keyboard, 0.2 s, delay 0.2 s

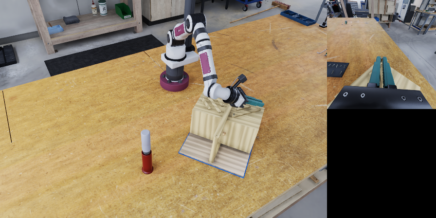R 410 682 797, 90 41 17, 18 0 -98, 6. Camera 880, 1 67 74, 100 -1 0

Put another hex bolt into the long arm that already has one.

> x6
